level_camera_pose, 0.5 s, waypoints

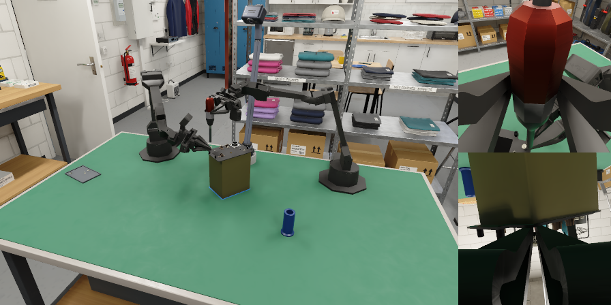R -83 551 1126, 94 29 -18, 20 -6 98, 2. L -75 394 1131, -71 30 -64, -68 -1 74, 33. Camera 1507, 0 45 89, 100 0 0
R479638531594529482520494598002 L481598533429530436432499574033

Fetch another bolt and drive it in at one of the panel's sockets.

R479638531594529482520494598000 L482599533430530436432499573022
